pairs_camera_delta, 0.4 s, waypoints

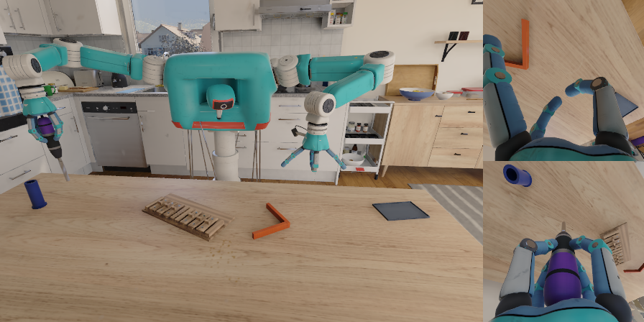R -612 -76 836, 11 92 37, 95 1 -30, 29, tips 0 -21 122, 21 0 122, 0 21 122, -21 0 122. L 234 27 855, 1 92 40, 13 -40 91, 12, tips 0 13 111, 96 0 109, 0 -13 111, -96 0 108. Base. Camera 535, -2 -92 -40

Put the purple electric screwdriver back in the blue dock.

R: position x=-157 y=-26 z=+33 rotation rx=+2.0 ry=-2.1 rz=+5.7 grip=-15 thumb thumb_x=-1 thumb_y=+21 thumb_z=-12 index index_x=-24 index_y=+6 index_z=-13 middle middle_x=-7 middle_y=-32 middle_z=-21 ring ring_x=+32 ring_y=+6 ring_z=-20 | L: position x=+0 y=+0 z=+0 grip=-1 thumb thumb_x=+0 thumb_y=+0 thumb_z=+0 index index_x=+0 index_y=+0 index_z=+0 middle middle_x=+0 middle_y=+0 middle_z=+0 ring ring_x=+0 ring_y=+0 ring_z=+1 | base forward=+0 left=+0 turn_left=+0.0
